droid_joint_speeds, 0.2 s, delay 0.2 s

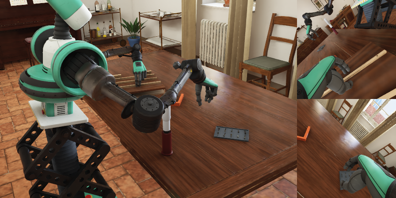R joints 48 61 -36 106 57 -69 23, 559 -286 153, 1 1 -100, 98 17 1, 36, tips 14 21 124, 23 72 126, 6 72 126, -10 40 66, -21 39 59. L joints 62 38 -41 52 93 -102 -101, 529 297 57, -5 -5 -100, 31 95 -7, 28, tips 15 -23 124, 24 -66 126, 7 -66 125, -10 -41 64, -22 -40 58. Torso joints 230. Base. Camera -224 -1186 706, 44 80 -41, 86 -50 -4

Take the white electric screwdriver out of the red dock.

[0.00, 0.00, 0.00, 0.00, 0.00, 0.00, 0.00, 0.63, 0.000, 0.000, 0.000, 0.000, 0.000, 0.000, 0.000, 0.000, 0.000, 0.000, 0.000, 0.000, 0.000, 0.000, 0.000, 0.06, 0.06, 0.06, 0.15, 0.04, -0.11, 0.16, 0.75, 0.000, -0.015, 0.000, 0.000, 0.000, 0.000, 0.000, 0.000, 0.000, 0.000, 0.000, 0.000, 0.004, 0.005, 0.003, 0.000, 0.000, 0.000, 0.00]
